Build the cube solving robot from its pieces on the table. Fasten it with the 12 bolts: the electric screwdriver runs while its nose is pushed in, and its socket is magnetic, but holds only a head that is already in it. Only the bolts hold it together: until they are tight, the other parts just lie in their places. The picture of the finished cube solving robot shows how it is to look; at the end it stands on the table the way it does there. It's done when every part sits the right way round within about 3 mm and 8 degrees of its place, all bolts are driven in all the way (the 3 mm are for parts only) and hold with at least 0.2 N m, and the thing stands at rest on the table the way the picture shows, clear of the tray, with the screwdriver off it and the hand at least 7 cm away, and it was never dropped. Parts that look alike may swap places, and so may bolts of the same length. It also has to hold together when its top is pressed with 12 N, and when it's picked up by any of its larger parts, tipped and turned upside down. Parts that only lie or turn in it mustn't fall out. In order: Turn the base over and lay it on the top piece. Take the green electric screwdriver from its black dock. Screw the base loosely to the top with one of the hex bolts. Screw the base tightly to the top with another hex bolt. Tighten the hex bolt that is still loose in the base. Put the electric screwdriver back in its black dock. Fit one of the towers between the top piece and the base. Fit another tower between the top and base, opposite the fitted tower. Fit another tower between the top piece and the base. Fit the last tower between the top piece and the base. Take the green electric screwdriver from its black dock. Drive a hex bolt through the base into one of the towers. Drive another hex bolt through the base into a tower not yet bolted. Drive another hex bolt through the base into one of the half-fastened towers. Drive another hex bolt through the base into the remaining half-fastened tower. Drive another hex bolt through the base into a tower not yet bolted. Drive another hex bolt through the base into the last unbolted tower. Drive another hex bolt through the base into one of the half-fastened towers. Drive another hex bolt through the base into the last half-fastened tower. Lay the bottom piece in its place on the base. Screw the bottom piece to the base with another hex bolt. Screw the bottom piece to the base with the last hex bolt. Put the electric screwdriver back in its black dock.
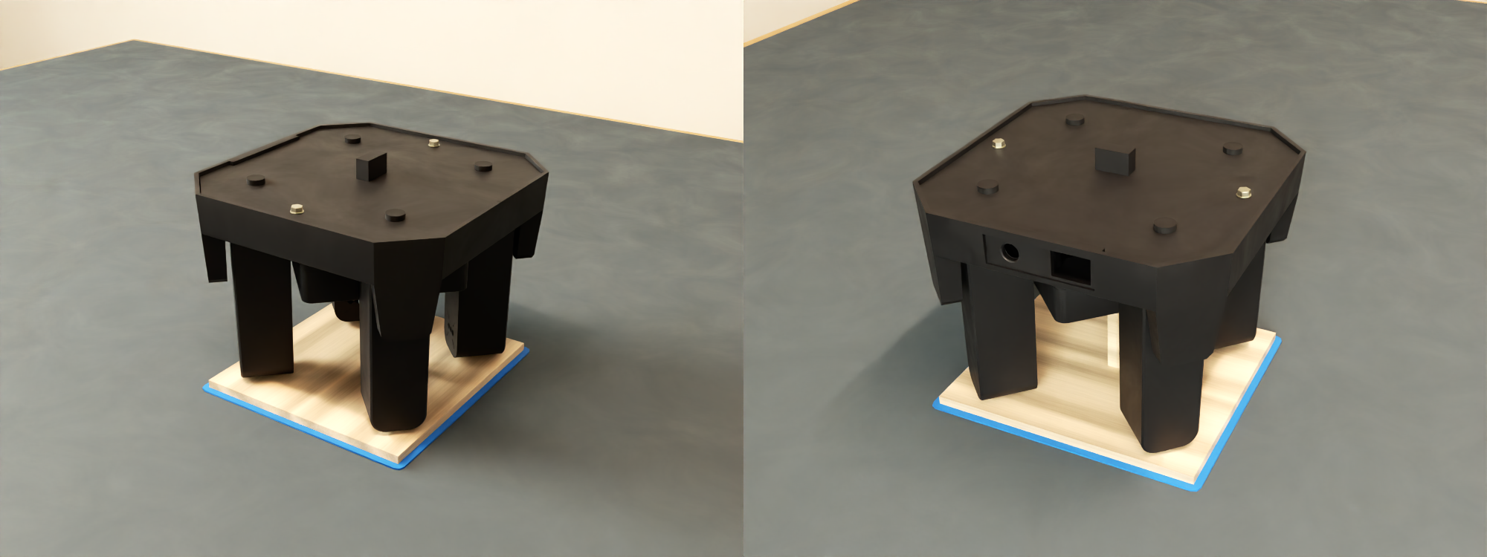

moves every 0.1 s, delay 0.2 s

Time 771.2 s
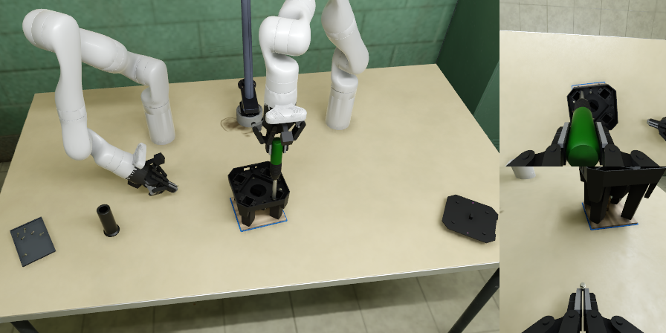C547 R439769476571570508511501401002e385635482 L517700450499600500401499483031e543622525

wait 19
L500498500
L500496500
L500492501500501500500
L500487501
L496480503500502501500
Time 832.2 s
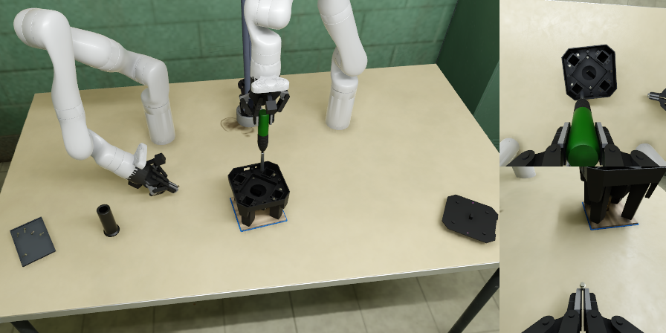C547 R439769475570570509512500401002e379636485 L510702480499600499402499483031e541614551

L500495500
hold
hold
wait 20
L500497500
L500495500
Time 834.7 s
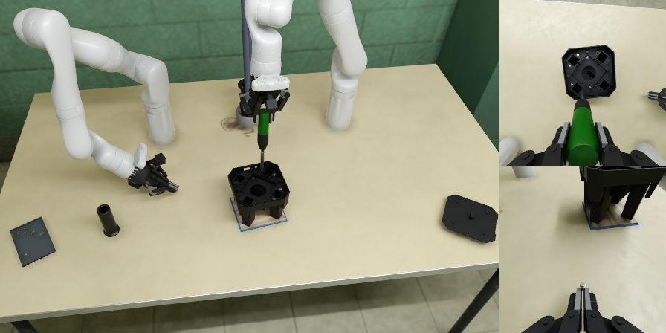C547 R439769475570570509512500401002e379636485 L510701480499600499402499483031e542614552

L499490500500501500500
L498485500500502500500
L496479500500503501500
L490476500499503504500
L478478501499502508500
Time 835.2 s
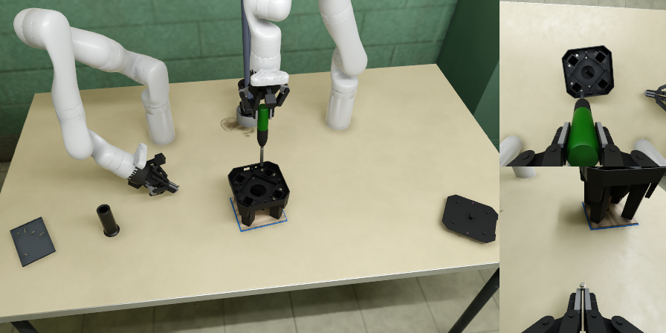C547 R439769475570570509512500401002e379636485 L509696480499600499401499485031e542614551

L467486501499502512500
L461501501499501514500e501499503
L459514500498500515500
L460526501498500516500e499499506
L462532501498500517500
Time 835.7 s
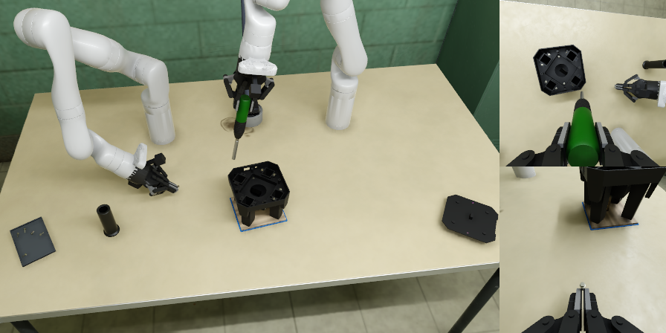C547 R439769475570570509512500401002e379636485 L494690480480598497403480488031e545613552

L468536499498500516500
L473536500498500514500
L480533500499499511500
L486526500499499508500
L493517500499500505500
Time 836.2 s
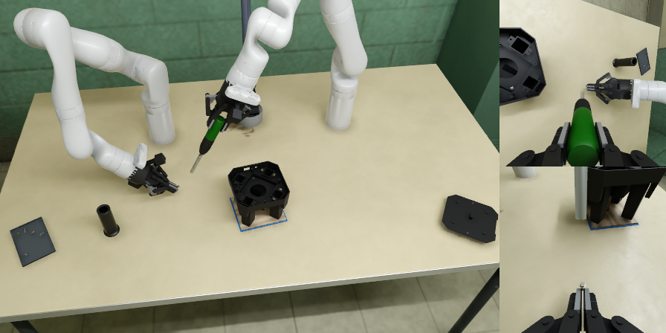C547 R439769475570571509512500401002e379635485 L476708479455589494412454489031e544613552

L497508500
hold
hold
hold
hold
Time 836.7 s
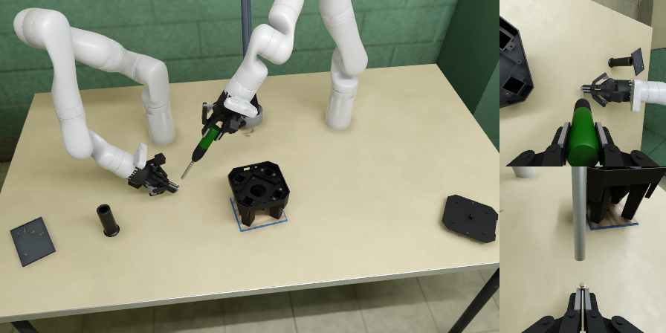C547 R439769475570570509512500401002e379636485 L473715479450586494414449490031e543614550

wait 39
L500501499
L500504498
L499507498
L497508499e492504498
L496508499
L496507500
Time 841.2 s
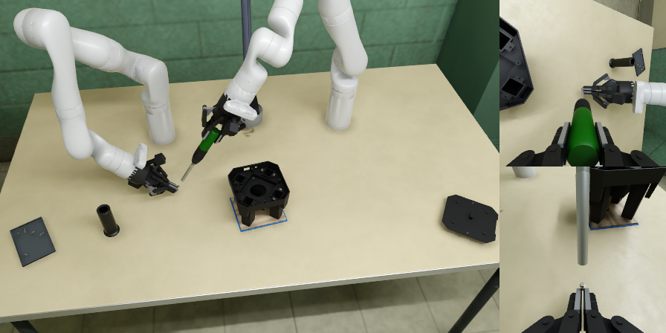C547 R439769475570570509512500401002e379636485 L472717479450586494414449490031e542614549

L496506500
L497506500
L497504499
L498502499
L498501500
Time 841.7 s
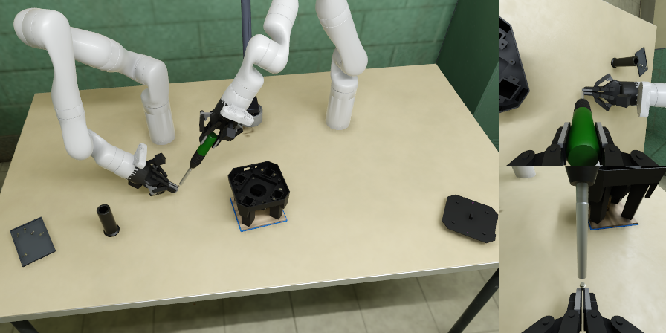C547 R439769475570570509512500401002e379636485 L470721479450586494414449490031e538616548

L498501500
R500499500 L499502500
L499501500
L500501500
R500500500 L499501500
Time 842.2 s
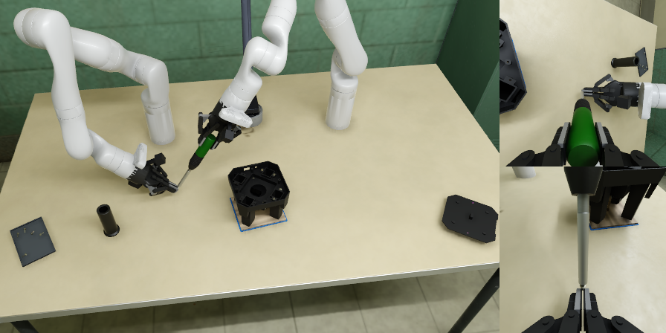C547 R439769475570570509512500401002e379635485 L469723478450586493414449490031e537617547

hold
hold
L499500500
L499501500
L499501500
hold
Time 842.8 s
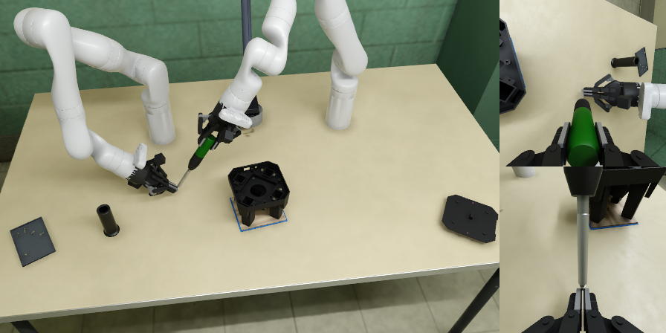C547 R439769475570571509512500401002e379635485 L469723478450586494414449490031e537617547

hold
hold
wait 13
R500499500500500502500 L499500500
R499498500499500506500
R499497500499500509500
